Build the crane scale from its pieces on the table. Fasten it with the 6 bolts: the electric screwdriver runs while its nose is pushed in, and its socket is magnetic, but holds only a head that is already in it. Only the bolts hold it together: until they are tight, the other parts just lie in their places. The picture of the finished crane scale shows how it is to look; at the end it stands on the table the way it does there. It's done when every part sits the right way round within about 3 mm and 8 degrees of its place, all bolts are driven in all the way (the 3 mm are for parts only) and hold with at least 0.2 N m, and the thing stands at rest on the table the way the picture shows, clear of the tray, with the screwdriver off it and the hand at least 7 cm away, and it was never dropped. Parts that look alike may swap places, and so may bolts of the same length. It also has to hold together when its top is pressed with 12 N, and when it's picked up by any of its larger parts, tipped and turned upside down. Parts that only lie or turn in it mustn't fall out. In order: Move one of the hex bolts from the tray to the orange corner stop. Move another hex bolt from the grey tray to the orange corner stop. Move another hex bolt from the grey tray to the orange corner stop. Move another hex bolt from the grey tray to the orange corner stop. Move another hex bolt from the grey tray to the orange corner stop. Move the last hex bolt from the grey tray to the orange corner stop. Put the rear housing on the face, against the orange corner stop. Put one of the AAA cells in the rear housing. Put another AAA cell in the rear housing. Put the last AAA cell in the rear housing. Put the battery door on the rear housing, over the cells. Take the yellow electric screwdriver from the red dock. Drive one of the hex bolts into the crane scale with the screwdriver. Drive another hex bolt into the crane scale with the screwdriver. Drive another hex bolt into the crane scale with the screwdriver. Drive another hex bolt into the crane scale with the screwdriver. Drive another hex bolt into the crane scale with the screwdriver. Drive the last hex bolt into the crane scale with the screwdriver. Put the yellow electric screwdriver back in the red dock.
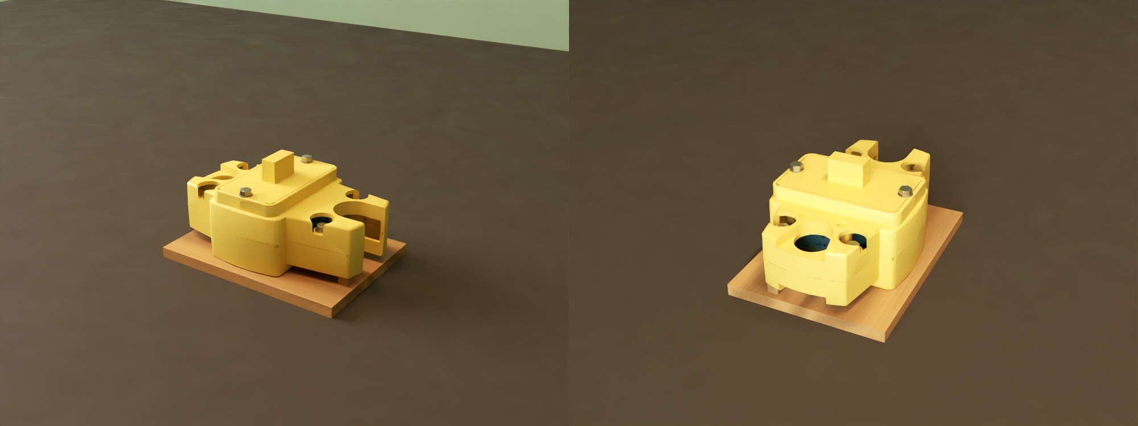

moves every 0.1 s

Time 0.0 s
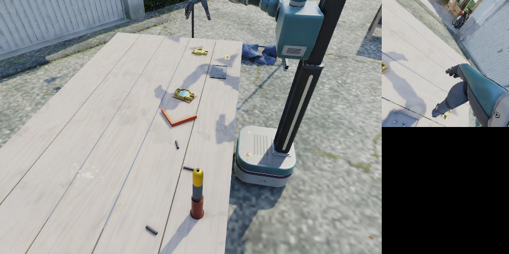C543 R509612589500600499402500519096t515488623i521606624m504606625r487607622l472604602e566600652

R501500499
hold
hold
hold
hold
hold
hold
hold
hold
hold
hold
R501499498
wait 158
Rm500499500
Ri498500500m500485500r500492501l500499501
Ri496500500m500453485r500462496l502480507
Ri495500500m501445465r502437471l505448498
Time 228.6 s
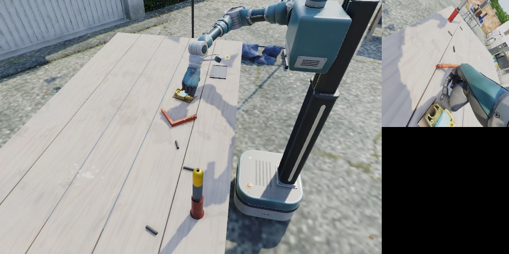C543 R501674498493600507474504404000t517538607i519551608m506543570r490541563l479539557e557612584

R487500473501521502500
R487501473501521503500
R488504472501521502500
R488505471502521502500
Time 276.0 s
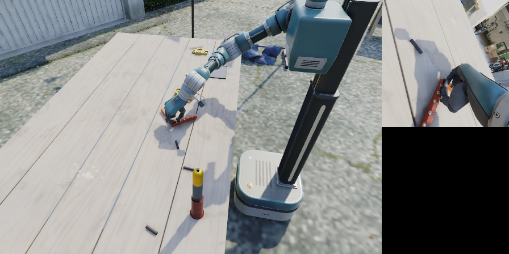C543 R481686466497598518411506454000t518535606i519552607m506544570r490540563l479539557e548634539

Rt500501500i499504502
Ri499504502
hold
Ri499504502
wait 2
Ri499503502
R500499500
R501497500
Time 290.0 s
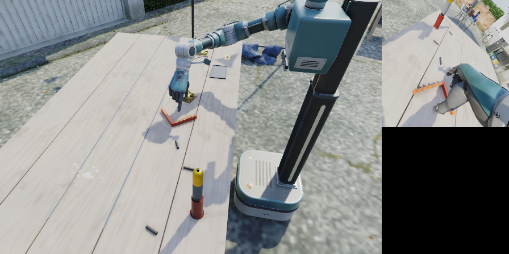C543 R490665474500600500471500404063t515493624i515600625m506544574r490540566l478539560e547624560

B501477500
B502464500
B502454500
B502448500
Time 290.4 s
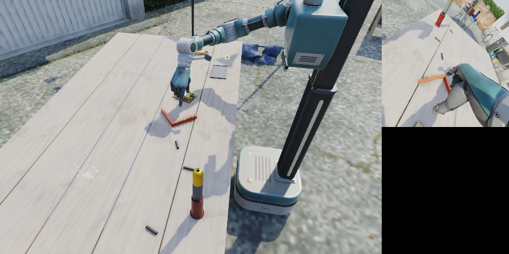C543 R492665486500600501471501404063t515493624i515600625m506544574r490540566l478539560e549624572

B502445501
B503446501
B502451501
B502459500
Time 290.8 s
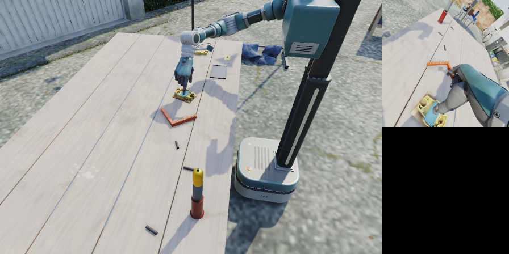C543 R495665508500600500471500404063t515493624i515600625m506544574r490540566l478539560e552624593

B501470500
B501483500
hold
hold
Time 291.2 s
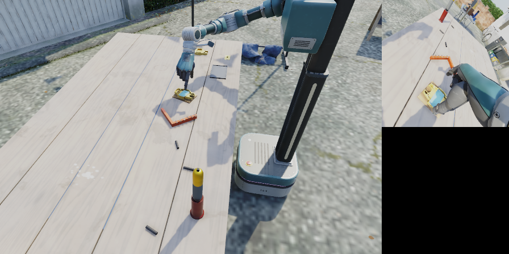C543 R496665516500600500471500404063t515493624i515600625m506544574r490540566l478539560e553624601

hold
hold
hold
hold
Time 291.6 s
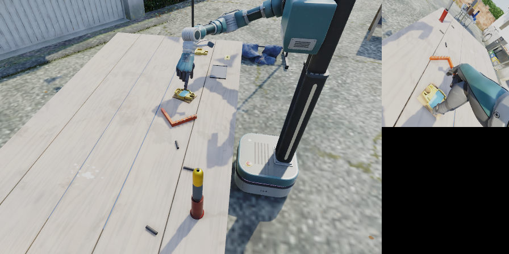C543 R496665515500600500471500404063t515493624i515600625m506544574r490540566l478539560e553624601

hold
hold
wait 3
Ri501501500m500500502
Rt500498500i503503500m499502516
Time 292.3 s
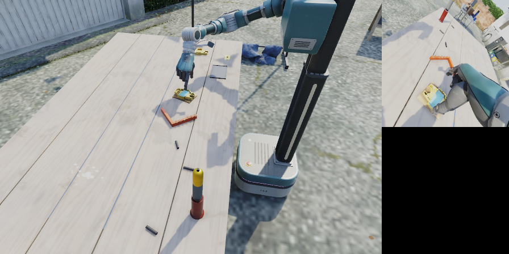C543 R496665516500600500471500404064t515493624i515601625m506543576r490540566l478539560e553624601

Rt500496499i506504499m498514536
Rt500495499i507504499m499545546
Ri506503499m501559533
Ri503504499m502543514
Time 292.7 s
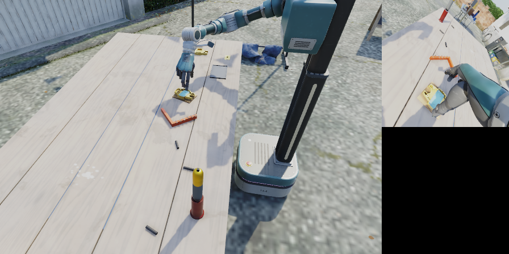C543 R496665516500600500471500404094t515488623i523602626m505592625r490540566l478539560e553624601

Rm501524501
hold
Rm500505500
R501500501t500503501i500496501m500496500
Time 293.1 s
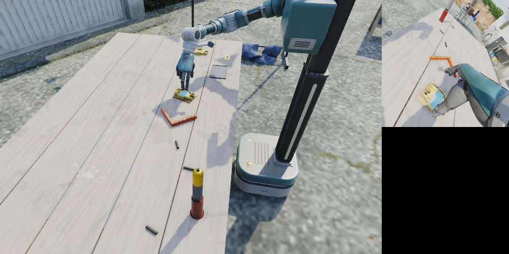C543 R496665516500600500471500404096t515488623i523605624m506606625r490540566l478539560e553624601

R502500507t500505501i500495501
R504501516t500504501
R506502529t500503501i501500500m500499500
R507503541i501500500
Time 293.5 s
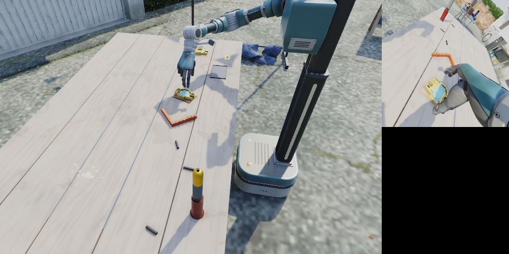C543 R498665524500600500472500404094t515492624i524601625m506601625r490540566l478539560e556625606

R508504551
R508505555i500499500
R508504555
R507504554
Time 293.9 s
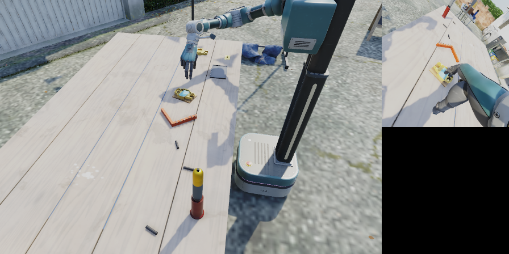C543 R501667546500600500471500404092t515493625i524600625m506601625r490540566l478539560e566625621

R507503555e525494531
R508505557
R508504556
R509504553
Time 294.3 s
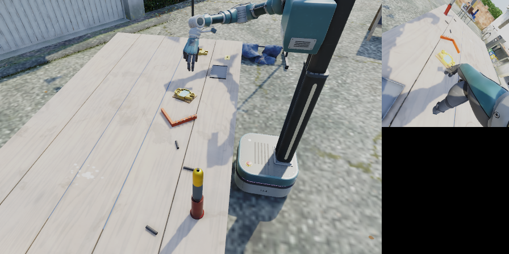C543 R504669569500600500472500404092t515493625i524600625m506601625r490540566l478539560e577623633

R510503552
R510502554
R509502556e523490519
R508502557
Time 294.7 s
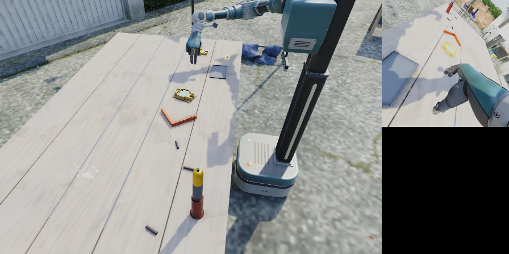C543 R507670591500600500472500404092t515493625i524600625m506601625r490540566l478539560e587621641

R505501557
R504502556
R505502556
R507501557
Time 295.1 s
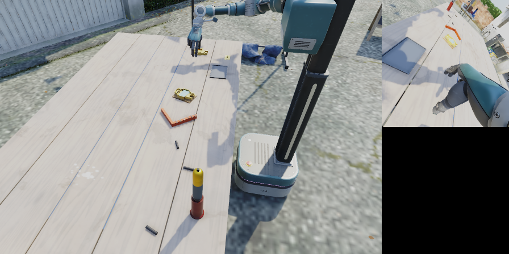C543 R509671615500600500472500404092t515493625i524600625m506601625r490540566l478539560e593618645

R509501556
R508501553e503492504
R508502550
R507501546
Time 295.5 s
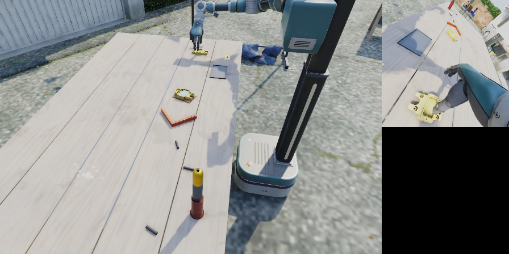C543 R512671636500600500472500404092t515493625i524600625m506601625r490540566l478539560e595615647

R506501534
R504500522
R503500509
R502499502
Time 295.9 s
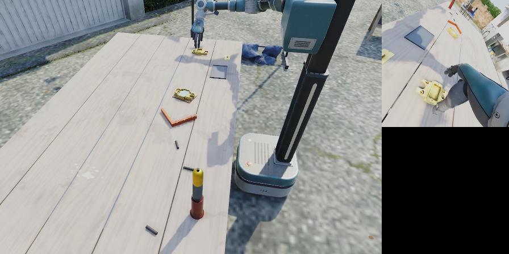C543 R513672645500600500472500404092t515493625i524600625m506601625r490540566l478539560e594614647

R501499499
hold
hold
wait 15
R501502498
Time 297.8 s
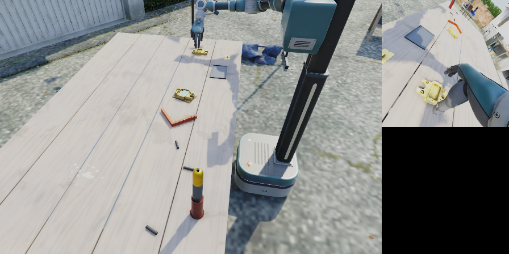C543 R513672645500600500472500404092t515493625i524600625m506601625r490540566l478539560e594614647

R501506498
R502512498500498500500
R502515499
R501517499500497500500
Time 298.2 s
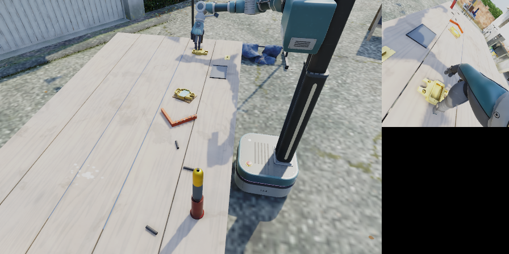C543 R514676645500600500473500404092t515493625i524600625m506601625r490540566l478539560e593616646

R500516500
R501515499
R502513499
R501511499
